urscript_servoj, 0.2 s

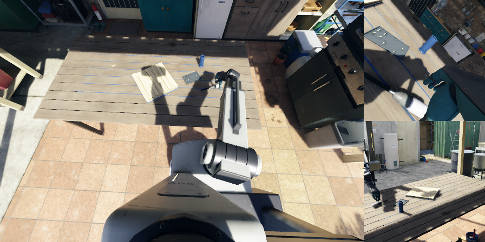R joints 14 74 69 20 -41 -38, 669 -100 77, 1 -6 -100, 98 20 0, 79, tips 15 0 122, 21 94 122, 4 95 123, -12 96 120, -28 95 102. Torso joints 690. Base. Camera 10 172 884, 36 1 -93, 3 -100 0
servoj([0.2410, 1.2898, 0.069, 0.3426, -0.7080, -0.6593])
rq_move(37)
set_thumb([0.015, 0.000, 0.122])
set_index([0.021, 0.094, 0.122])
set_middle([0.004, 0.095, 0.123])
set_ring([-0.012, 0.096, 0.120])
set_little([-0.028, 0.095, 0.102])
set_torso([0.690])
set_base([0.000, 0.000, 0.0000])

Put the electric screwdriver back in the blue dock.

servoj([0.2420, 1.2869, 0.070, 0.3447, -0.7058, -0.6623])
rq_move(45)
set_thumb([0.015, 0.002, 0.122])
set_index([0.021, 0.091, 0.123])
set_middle([0.004, 0.092, 0.123])
set_ring([-0.012, 0.094, 0.120])
set_little([-0.028, 0.094, 0.103])
set_base([0.000, 0.000, 0.0001])
